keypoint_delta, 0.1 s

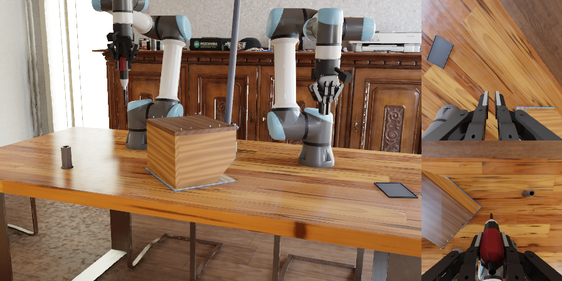R -332 75 1665, -1 100 0, -94 -1 34, 30. L 361 191 1344, 0 100 0, -88 0 -47, 10. Camera 491, 0 22 98, 100 0 0

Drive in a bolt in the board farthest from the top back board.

R548483498477499509530500489 L500500500500500500500500500
